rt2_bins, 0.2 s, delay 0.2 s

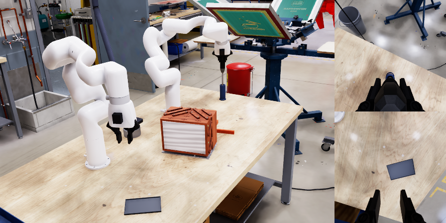R 399 -450 290, 0 0 -100, 91 41 0, 34. L 198 729 295, -23 45 -86, 90 44 0, 32. Camera 1299 -1315 907, -57 73 -39, 80 59 -7

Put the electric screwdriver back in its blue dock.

0 128 128 128 128 128 128 157 128 128 111 128 128 128 255
